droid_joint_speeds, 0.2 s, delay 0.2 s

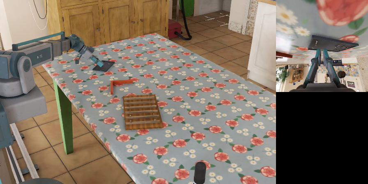R joints -45 78 97 98 -46 -69 85, 646 383 34, 63 -32 -71, 45 90 0, 6. Torso joints 605. Base. Camera -124 -1386 914, 44 75 -50, 86 -52 -2

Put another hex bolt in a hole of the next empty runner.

[0.27, 0.10, -0.043, -0.043, 0.23, -0.14, -0.94, 0.94, 0.000, 0.000, 0.000, 0.00]
